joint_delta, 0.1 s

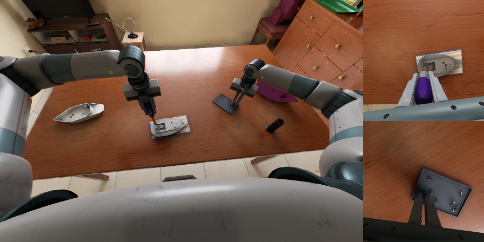R joints 57 54 -72 92 -109 82 -106, 596 -390 18, -1 0 -100, 61 79 0, 7. L joints 81 33 -88 123 -98 92 -83, 483 105 169, 0 0 -100, 13 -99 0, 29. Torso joints 726. Base. Camera 123 -8 675, 50 -5 -86, -9 -100 0

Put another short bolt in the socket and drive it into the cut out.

R496501500503496493501501 L501500501500501501500490 B500500500
